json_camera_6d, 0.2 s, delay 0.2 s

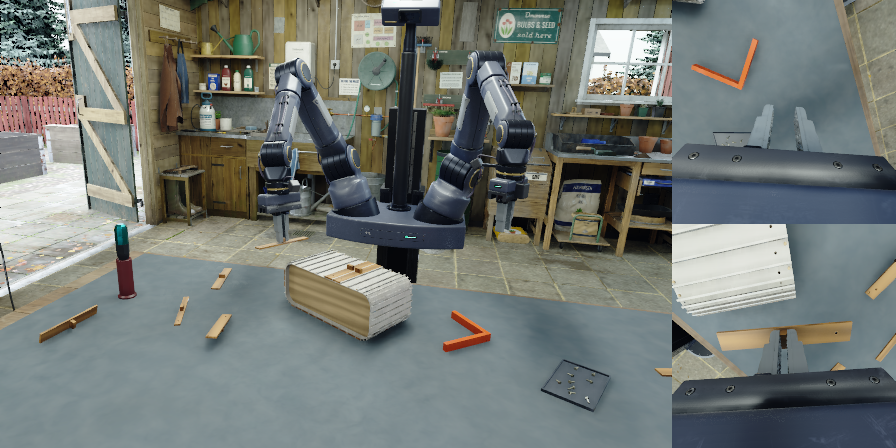R -147 35 1289, 6 98 17, -77 15 -62, 7. L 414 4 1167, -3 96 28, 70 -18 69, 24. Base. Camera 567, 3 -96 -28
{"right": {"position": [-0.147, 0.035, 1.289], "rotation": [0.638, 0.098, -0.763, -0.768, 0.153, -0.622], "gripper": 0.007}, "left": {"position": [0.414, 0.004, 1.167], "rotation": [-0.709, -0.217, 0.671, 0.704, -0.180, 0.687], "gripper": 0.024}, "base": [0.000, 0.000, 0.000]}

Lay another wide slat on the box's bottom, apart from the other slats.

{"right": {"position": [-0.052, 0.037, 1.251], "rotation": [0.692, 0.054, -0.720, -0.716, 0.173, -0.676], "gripper": 0.000}, "left": {"position": [0.414, 0.004, 1.168], "rotation": [-0.710, -0.214, 0.671, 0.704, -0.181, 0.687], "gripper": 0.024}, "base": [0.000, 0.000, 0.000]}
